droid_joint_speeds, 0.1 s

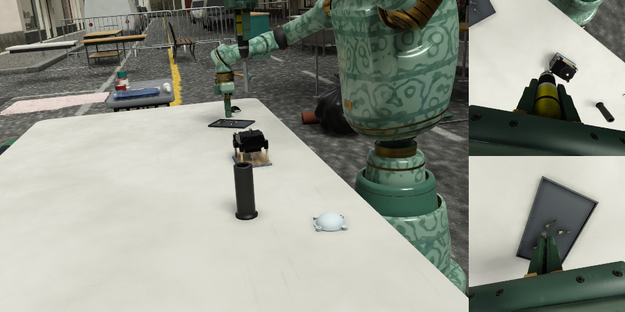R joints 60 58 -62 98 102 -102 66, 483 -346 38, 0 3 -100, -1 100 3, 3. L joints 138 10 -110 89 157 -97 118, 465 10 337, 1 0 -100, -34 94 0, 31. Torso joints 272. Base. Camera 680 1366 428, -11 -95 -31, -99 14 -8

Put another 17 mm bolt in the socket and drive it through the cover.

[0.20, -0.07, 0.06, -0.14, 0.80, -0.06, 0.57, 1.00, 0.00, 0.01, 0.00, 0.00, 0.00, 0.00, 0.00, 0.81, 0.000, 0.000, 0.000, 0.00]
